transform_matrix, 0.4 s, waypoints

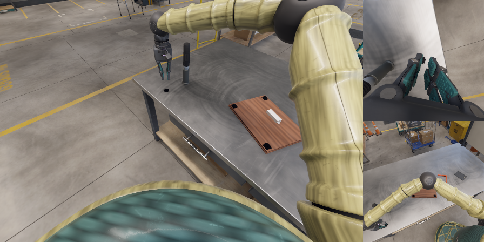R 782 228 126, -1 -1 -100, -31 95 -1, 16. Camera 126 14 566, 63 12 -77, 19 -98 0
matrix: -0.950 -0.312 -0.007 0.782 -0.312 0.950 -0.009 0.228 0.009 -0.006 -1.000 0.126; gripper: 0.016

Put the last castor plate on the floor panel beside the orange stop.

matrix: -0.948 -0.318 -0.006 0.785 -0.318 0.948 -0.005 0.230 0.008 -0.003 -1.000 0.050
